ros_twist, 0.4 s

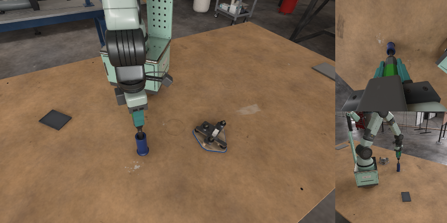R 358 151 206, 0 0 -100, -81 -59 0, 33. Camera 656 319 605, -65 -16 -75, -27 96 3

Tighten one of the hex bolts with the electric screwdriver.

twist: {linear: {x: -0.035, y: 0.089, z: 0.125}, angular: {x: 0.00, y: 0.00, z: 0.05}}
gripper: {position: 0.000}
